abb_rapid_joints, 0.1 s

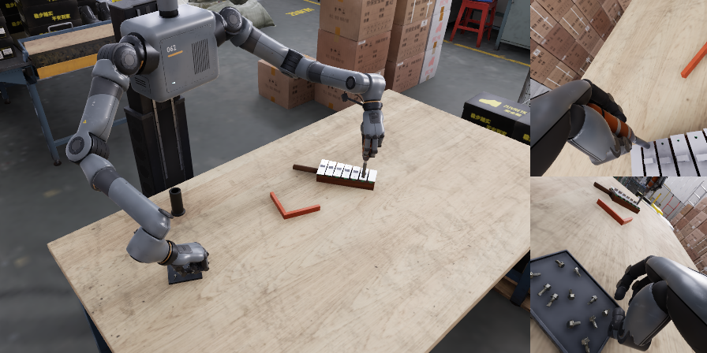R joints 16 49 -14 72 95 -74 -80, 518 -376 23, 0 11 -99, 32 94 10, 3, tips 18 33 108, 25 60 109, 6 43 75, -13 40 67. L joints 33 44 -19 80 68 -69 -30, 657 298 159, -2 2 -100, -70 71 3, 21, tips 17 -28 123, 25 -65 124, 6 -66 124, -14 -43 56. Torso joints 704. Base. Camera 1245 -891 991, -53 60 -59, 75 66 -1
T_ROB_R: MoveAbsJ [15.7,48.8,-14.2,71.8,94.5,-73.7,-80.0], vmax, fine, tool0;
T_ROB_R: g_MoveTo 2.7;
T_ROB_R: Set_thumb [17.5,32.5,108.1];
T_ROB_R: Set_index [25.1,60.2,109.0];
T_ROB_R: Set_middle [5.6,43.4,75.1];
T_ROB_R: Set_ring [-13.1,40.4,66.8];
T_ROB_L: MoveAbsJ [33.1,44.0,-19.4,80.2,68.0,-69.4,-30.1], vmax, fine, tool0;
T_ROB_L: g_MoveTo 21.2;
T_ROB_L: Set_thumb [16.8,-28.2,123.3];
T_ROB_L: Set_index [25.2,-65.5,124.0];
T_ROB_L: Set_middle [5.6,-66.4,123.6];
T_ROB_L: Set_ring [-13.5,-42.7,56.4];
Set_torso [704.4];
Set_base [0.0,0.0,0.0];

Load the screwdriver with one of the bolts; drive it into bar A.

T_ROB_R: MoveAbsJ [15.7,48.9,-14.1,71.8,94.5,-73.7,-80.0], vmax, fine, tool0;
T_ROB_R: g_MoveTo 2.4;
T_ROB_R: Set_thumb [17.6,32.3,108.1];
T_ROB_R: Set_index [25.4,60.2,109.0];
T_ROB_R: Set_middle [5.6,43.5,74.5];
T_ROB_R: Set_ring [-13.2,40.4,66.8];
T_ROB_L: MoveAbsJ [33.1,44.0,-19.3,80.3,67.9,-69.5,-30.1], vmax, fine, tool0;
T_ROB_L: g_MoveTo 6.6;
T_ROB_L: Set_thumb [20.0,-58.3,112.2];
T_ROB_L: Set_index [24.2,-50.7,119.1];
T_ROB_L: Set_middle [5.6,-53.0,118.1];
T_ROB_L: Set_ring [-13.3,-42.7,57.1];
